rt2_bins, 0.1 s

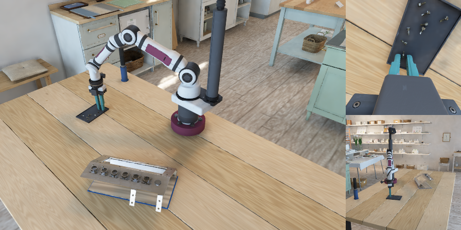R 214 -432 15, 1 1 -100, 45 -89 0, 13. Camera 838 678 850, -59 -55 -59, -68 73 0

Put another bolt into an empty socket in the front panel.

0 128 128 128 128 128 128 234
